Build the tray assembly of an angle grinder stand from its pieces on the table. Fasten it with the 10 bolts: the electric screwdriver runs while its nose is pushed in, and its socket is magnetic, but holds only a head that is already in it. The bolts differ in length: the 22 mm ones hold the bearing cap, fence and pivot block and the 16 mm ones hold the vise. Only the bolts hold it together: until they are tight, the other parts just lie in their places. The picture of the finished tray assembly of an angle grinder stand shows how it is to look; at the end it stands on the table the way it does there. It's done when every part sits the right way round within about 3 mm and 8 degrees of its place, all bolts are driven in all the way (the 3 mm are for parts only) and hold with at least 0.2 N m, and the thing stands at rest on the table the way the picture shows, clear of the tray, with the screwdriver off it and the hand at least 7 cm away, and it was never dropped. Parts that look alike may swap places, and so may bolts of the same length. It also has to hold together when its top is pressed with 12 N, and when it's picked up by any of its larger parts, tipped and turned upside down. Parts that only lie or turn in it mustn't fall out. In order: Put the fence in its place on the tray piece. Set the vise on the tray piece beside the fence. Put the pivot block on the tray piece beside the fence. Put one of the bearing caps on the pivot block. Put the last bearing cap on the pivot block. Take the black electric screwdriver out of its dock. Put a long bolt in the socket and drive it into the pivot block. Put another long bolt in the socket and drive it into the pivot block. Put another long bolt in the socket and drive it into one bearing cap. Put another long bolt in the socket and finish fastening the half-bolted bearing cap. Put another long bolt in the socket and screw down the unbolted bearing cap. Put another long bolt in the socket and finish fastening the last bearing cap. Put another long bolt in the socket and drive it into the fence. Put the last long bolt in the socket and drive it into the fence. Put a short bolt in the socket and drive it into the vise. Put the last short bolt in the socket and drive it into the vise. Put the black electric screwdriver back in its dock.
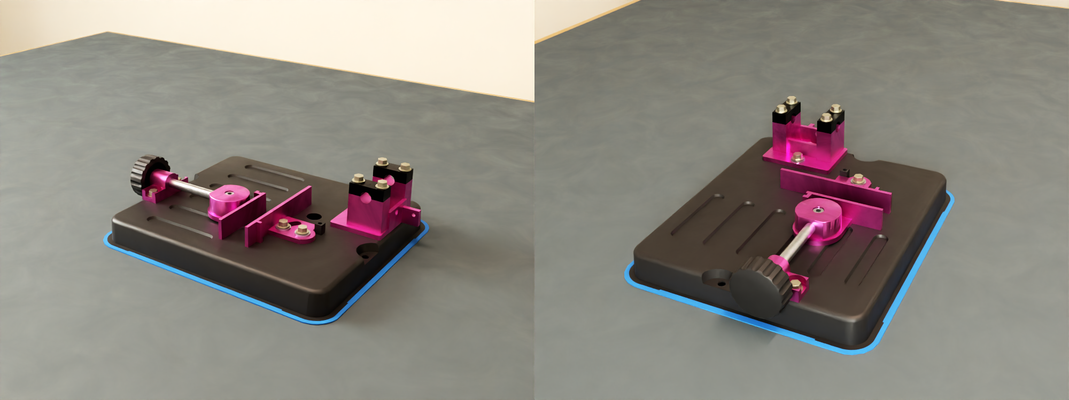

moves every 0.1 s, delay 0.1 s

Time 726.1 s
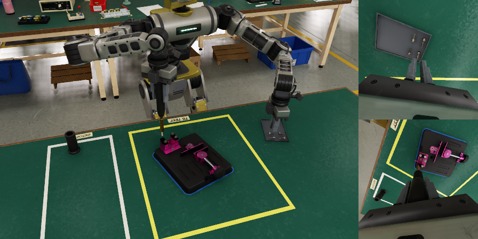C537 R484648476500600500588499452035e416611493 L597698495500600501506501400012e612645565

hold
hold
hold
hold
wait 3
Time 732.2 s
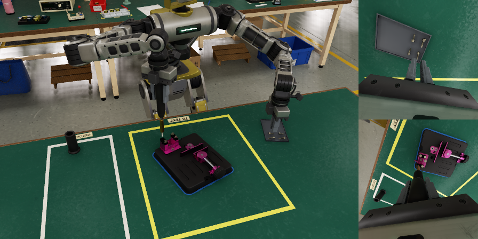C537 R484650476500600499588499452035e415611493 L597698495501600501506501400012e612645565

R500506501
R500505500
R499503500
R499502500
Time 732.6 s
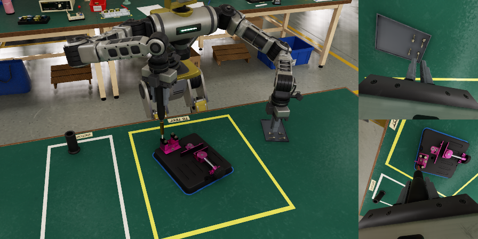C537 R484652476500600500588499452035e415612493 L597698495501600501506501400012e612645565

R500502500
hold
R500499500
hold
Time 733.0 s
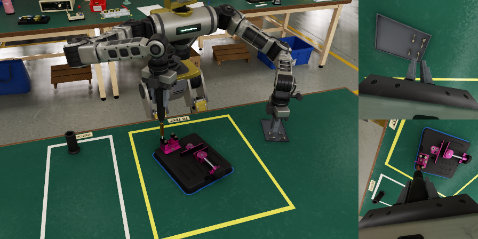C537 R484653476500600500588499452035e415613493 L597698495501600501506501400012e612645565

hold
hold
hold
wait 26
R500500500 L500502501
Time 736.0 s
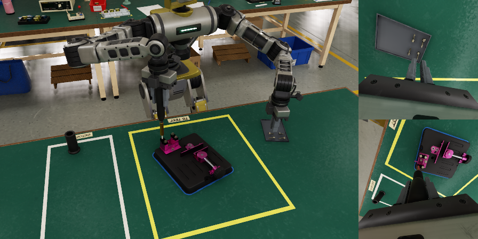C537 R484653476500600500588499452035e415613493 L597698495501600501506501400012e612645565

R500502500 L499506501
R500504500 L498512500
R500506500 L498517500
R500507500 L498519501
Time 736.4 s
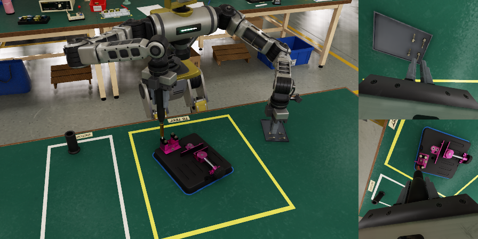C537 R484655476500600500588499452035e415613493 L596703495501600501506501400012e611647565

R501507500 L499517501
R501505500 L499513500
R501506500 L500509500
R501507500 L500505501
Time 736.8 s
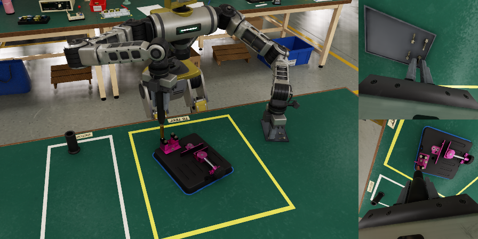C537 R484657476500600499588500452035e415614493 L596709495501600501505501400012e610650566

L500502504
R501506500 L499500505
R500506500 L500500504
L500501501
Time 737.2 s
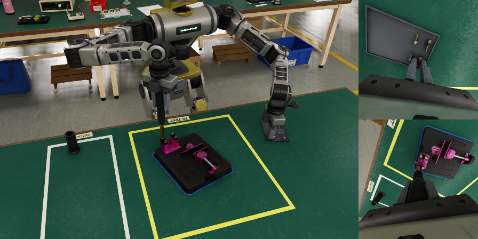C537 R484657476500600499588500452035e415614493 L596709497501600500505500400012e610650567

L500503500
R500506500 L500504499
L500504499
L500503499
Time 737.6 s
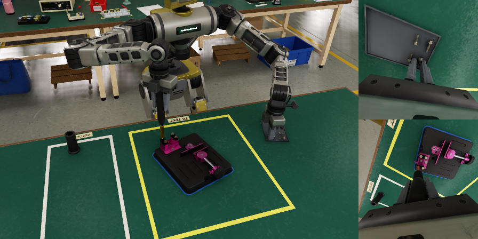C537 R484657476500600499588500452035e415614493 L596710497501600501506500400012e610651567

R500506500
L500502499500500500489
hold
R500506500
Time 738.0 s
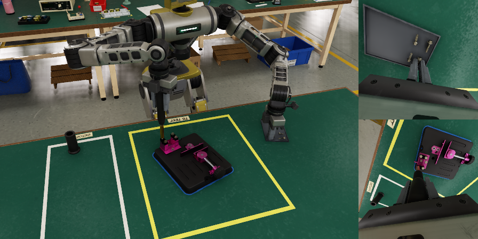C537 R484657476500600499588500452035e415614493 L596710497501600500506500400004e610651567

hold
hold
hold
R500506499
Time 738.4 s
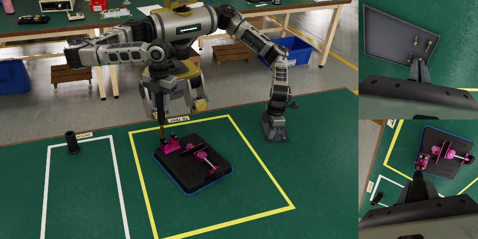C537 R484658476500600499588500452035e415614493 L596710497501600500506500400004e610651567

hold
hold
hold
hold
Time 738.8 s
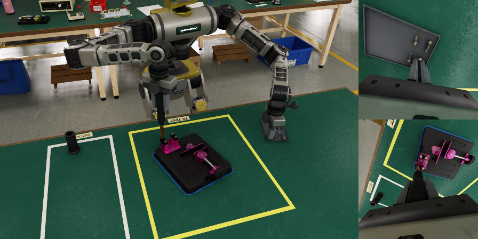C537 R484658476500600500588500452035e415614493 L596710497501600500506500400004e610651567

hold
R500506500
hold
hold
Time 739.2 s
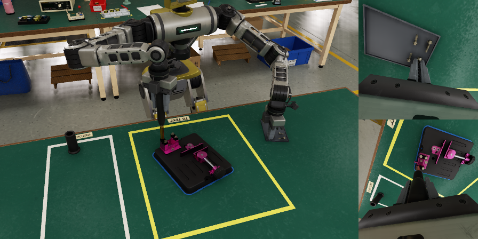C537 R484658476500600499588500452035e414614493 L596710497501600500506500400004e610651567

hold
hold
hold
hold
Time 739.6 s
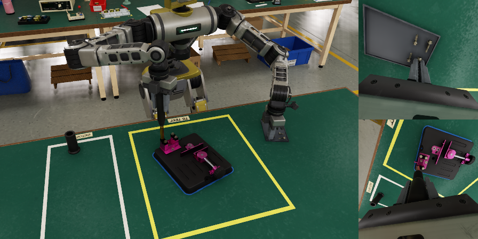C537 R484658476500600499588500452035e414615493 L596710497501600500506500400004e610651567

hold
R500505499
hold
hold
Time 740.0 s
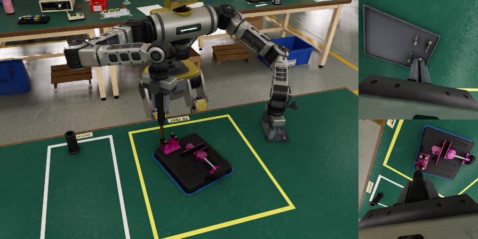C537 R484658476500600500588500452035e414615493 L596710497501600500506500400004e610651567

R500505500
hold
hold
R500505500
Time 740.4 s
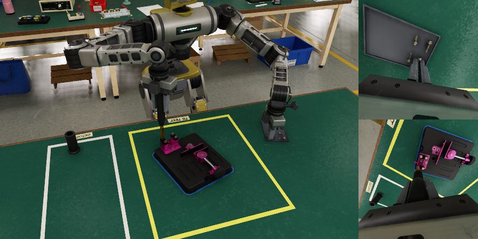C537 R484659476500600499588500452035e414615493 L596710497501600500506500400004e610651567

hold
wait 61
L500500500
R500503500 L500495500
R500501500 L499489500499502500500
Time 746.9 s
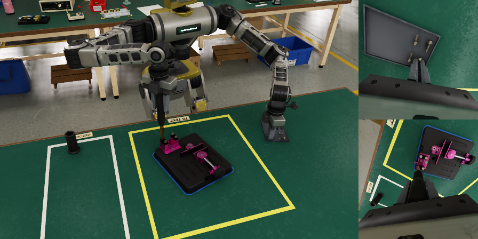C537 R484658476500600499588500452035e414615493 L596710497501600500506500400004e610650567

R500497500 L497485500496505499500
R501492500 L495484500492509497500e511493511
R501485500 L492486499487513495500
R501477500 L489488498483517494500
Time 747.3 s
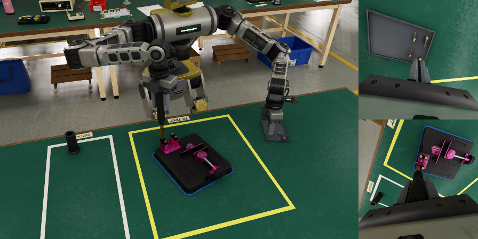C537 R484655476500600500588500452035e415614493 L593703497505599488492488401004e614648572

R500477500 L487492498482520492500
R500481500e502490500 L487494498481521490500
R500486500 L486494499480521488500
R504491502 L487493499480520486500
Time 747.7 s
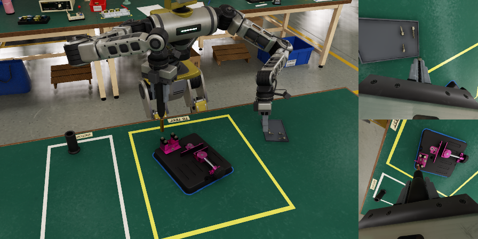C537 R484647476500600500588499452035e416610493 L588700496510590458460465415004e619649581

R512496504 L487493499481519484500
R522498506 L487493499482518483500
R534498509 L486492500482517482500
R543496511 L486491500482516480500
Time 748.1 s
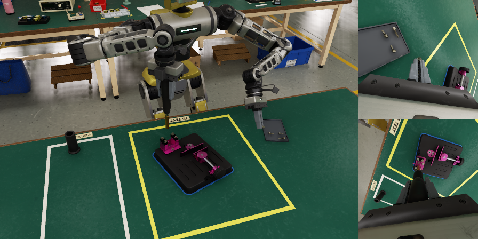C537 R493646479500600500588500452035e424609489 L582696496515572432430459441004e620651588

R549495512 L486491500482514479500
R551495513 L487490500482513478500
R552495513e549489492 L486489501482512476500
R551495514 L486489501483510476500
